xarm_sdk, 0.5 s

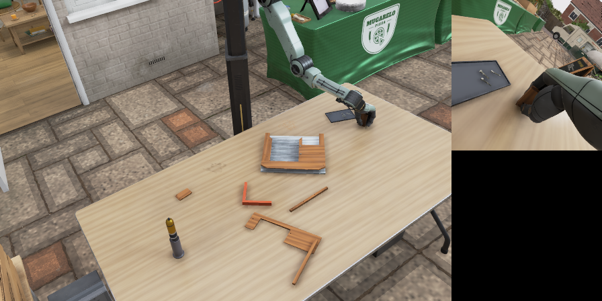R 530 -331 20, 4 3 -100, 78 63 5, 2, tips 20 50 146, 27 70 149, 6 73 150, -16 67 145. Base. Camera -93 -2105 1331, -6 78 -63, 100 0 -10
arm.set_servo_cartesian([530.4, -330.9, 20.0, 177.2, -0.1, 128.9])
arm.set_gripper_position(14)
arm.move_thumb(20.3, 50.4, 146.0)
arm.move_index(26.6, 70.1, 149.2)
arm.move_middle(5.5, 72.7, 149.5)
arm.move_ring(-15.8, 67.4, 145.5)
base.move(0.0, 0.0, 0.0)

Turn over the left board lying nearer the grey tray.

arm.set_servo_cartesian([548.5, -316.9, 26.6, 167.1, 0.2, 128.9])
arm.set_gripper_position(0)
arm.move_thumb(22.3, 65.2, 140.1)
arm.move_index(26.6, 59.1, 145.2)
arm.move_middle(5.8, 65.8, 146.6)
arm.move_ring(-15.8, 66.4, 145.5)
